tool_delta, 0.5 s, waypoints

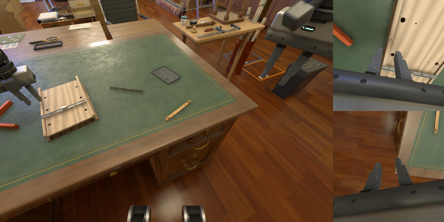R 255 195 272, 1 100 0, -71 0 70, 30. L -515 381 377, 0 100 -1, 83 0 56, 26. Base. Head 0 50. Camera 460, 0 77 64, 100 0 0

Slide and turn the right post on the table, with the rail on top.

R500500500 L502501535500500500500 B500500500 E500499
